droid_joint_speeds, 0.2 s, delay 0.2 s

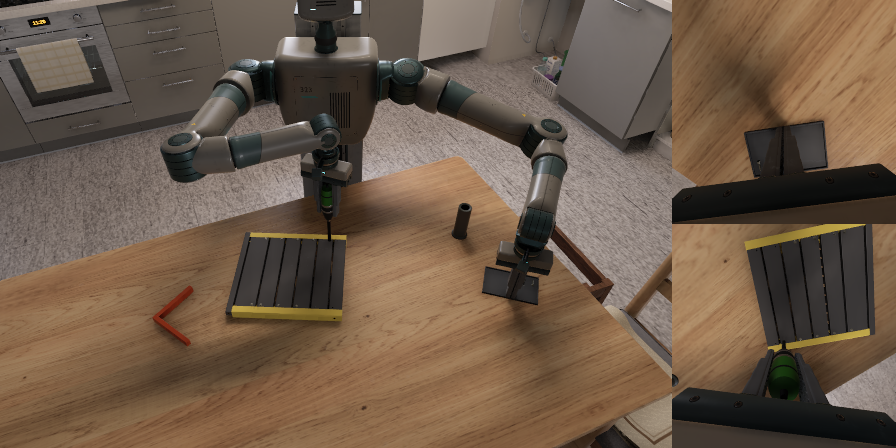R joints 94 15 -84 122 -83 93 -52, 424 17 159, 0 0 -100, -34 -94 0, 37. L joints 69 65 -72 88 -99 88 6, 596 522 19, 0 1 -100, -27 -96 -1, 2. Torso joints 604. Base. Camera 1431 92 1114, -70 -4 -71, -4 100 -2

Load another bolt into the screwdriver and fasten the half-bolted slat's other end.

[0.01, 0.00, 0.01, 0.00, 0.01, 0.00, 0.00, 0.79, 0.00, 0.00, 0.00, -0.01, 0.00, 0.00, -0.01, 0.87, 0.000, 0.000, 0.000, 0.00]
